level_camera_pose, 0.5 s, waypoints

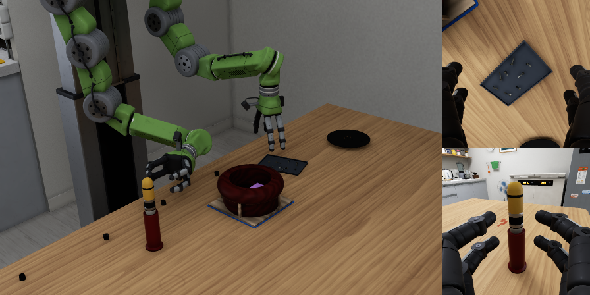R -188 731 1325, -33 -1 -94, -94 0 33, 47, tips 19 -32 146, 18 31 147, -18 31 147, -18 -31 147. L 121 773 1668, -1 100 -1, -28 0 96, 126, tips 18 74 147, 18 -74 147, -18 -74 147, -18 74 147. Base. Camera 883, -2 43 90, 100 4 0
R453683581467499406406500533047t500500500i500500500m500500500r500500500 L530693667499600499472500596126t500500500i500500500m500500500r500500500 B500500500

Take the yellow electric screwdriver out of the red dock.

R447684563467498406406500533040t500503501i500498500m500498500r500502500
